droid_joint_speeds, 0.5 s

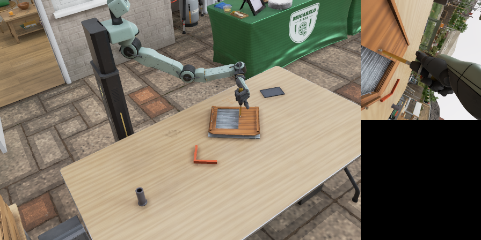R joints 37 56 47 -74 -93 -2, 471 -587 177, -91 -24 -33, 27 -96 -4, 0, tips 80 114 95, 28 39 86, 7 37 71, -15 38 65. Torso joints 483. Base. Camera -449 -1860 1331, 31 71 -63, 88 -47 -10

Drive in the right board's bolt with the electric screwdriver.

[0.00, 0.00, -0.02, 0.00, 0.01, 0.02, 1.00, 0.000, 0.000, 0.000, 0.000, 0.000, 0.000, 0.000, 0.000, 0.000, 0.000, 0.000, 0.000, 0.000, 0.000, 0.000, 0.000]
